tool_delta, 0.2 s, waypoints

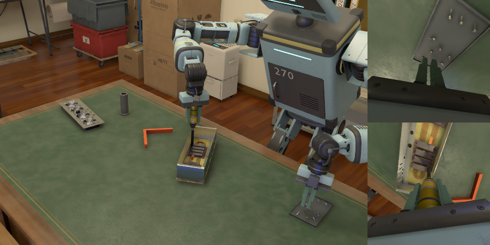R 54 774 1432, -1 100 1, -95 0 -30, 33. L 428 876 1046, -18 96 -20, 89 7 -45, 8. Base. Camera 918, 1 48 88, 100 -2 0

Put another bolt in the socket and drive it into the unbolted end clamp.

R500500501500500500468 L500500500500500500510 B500500500
